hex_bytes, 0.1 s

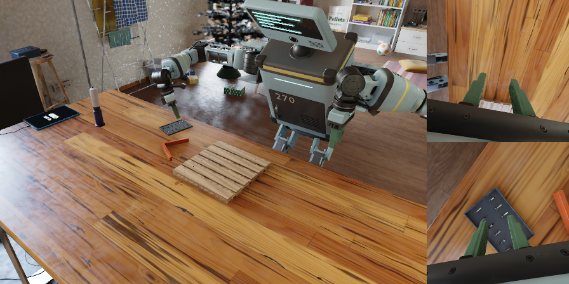R -177 747 1466, 32 95 -6, 20 -13 -97, 34. L 402 551 899, 0 100 1, -63 1 -78, 41. Base. Camera 818, 0 53 85, 100 -1 0

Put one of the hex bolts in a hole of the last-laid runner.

8038147FB7B08728B7AFD8008008008008008009F6800800800
